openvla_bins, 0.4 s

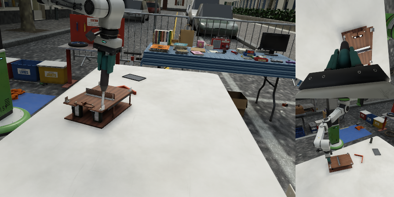R -163 -116 941, -16 89 43, -89 -32 32, 32. Base. Camera 1266, 7 -93 -36

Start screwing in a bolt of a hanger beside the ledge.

114 123 139 111 133 111 0 128 128 128
